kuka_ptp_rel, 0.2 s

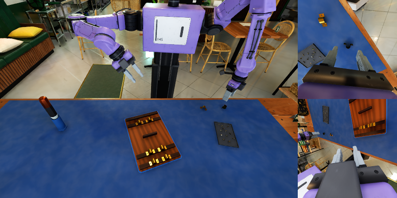R joints 88 70 94 118 -41 -78 47, 440 -155 268, -1 59 -81, 32 -76 -56, 36. L joints 142 11 -23 132 37 -13 -10, 325 376 97, -1 0 -100, -71 71 0, 60. Torso joints 769. Base. Camera 989 -58 634, -74 -5 -68, -9 100 2

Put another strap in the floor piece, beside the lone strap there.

R: PTP_REL {A1 -0.93, A2 -2.14, A3 -0.34, A4 0.17, A5 -0.57, A6 5.46, A7 7.04}
L: PTP_REL {A1 -3.44, A2 3.09, A3 1.61, A4 -1.45, A5 0.29, A6 3.78, A7 -0.63}
SET_torso({t1 -0.9})
